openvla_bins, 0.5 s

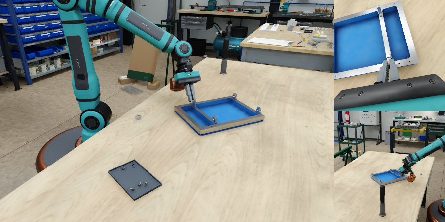R 113 -57 1168, 21 98 -8, -92 17 -36, 6. Base. Camera 518, 0 -90 -44

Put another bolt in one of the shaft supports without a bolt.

128 132 127 128 128 128 0 128 128 128
